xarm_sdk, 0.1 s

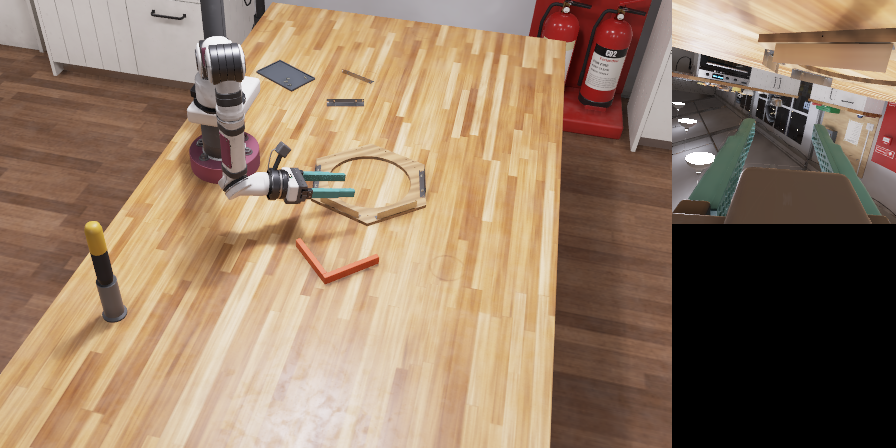R 329 -118 94, 85 49 -20, -52 85 -11, 56. Camera 603 -1361 1107, -17 73 -66, 97 25 2
arm.set_servo_cartesian([328.8, -118.3, 93.6, -151.4, 76.6, -120.8])
arm.set_gripper_position(595)

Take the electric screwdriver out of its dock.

arm.set_servo_cartesian([288.5, -157.4, 102.4, -141.7, 70.0, -104.1])
